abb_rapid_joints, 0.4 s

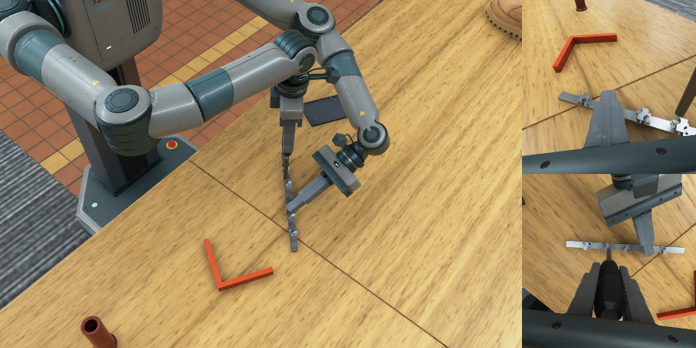R joints 93 8 -87 83 -88 94 36, 625 45 177, 0 0 -100, 62 -78 0, 28. L joints 74 16 -95 45 -33 73 -100, 697 -16 37, -29 -81 -52, -94 34 0, 0. Torso joints 637. Base. Camera 1058 -569 1020, -39 47 -79, 76 65 0
T_ROB_R: MoveAbsJ [92.8,8.4,-87.0,82.8,-88.2,93.8,36.2], vmax, fine, tool0;
T_ROB_R: g_MoveTo 28.1;
T_ROB_L: MoveAbsJ [74.2,15.7,-94.6,44.5,-32.5,72.9,-99.9], vmax, fine, tool0;
T_ROB_L: g_MoveTo 0.0;
Set_torso [637.4];
Set_base [0.0,0.0,0.0];

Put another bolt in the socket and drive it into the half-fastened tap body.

T_ROB_R: MoveAbsJ [97.8,6.9,-83.7,86.8,-83.1,97.8,42.4], vmax, fine, tool0;
T_ROB_R: g_MoveTo 19.5;
T_ROB_L: MoveAbsJ [78.2,21.3,-97.2,53.6,-32.7,70.3,-92.6], vmax, fine, tool0;
Set_torso [638.7];
Set_base [0.1,0.0,0.0];
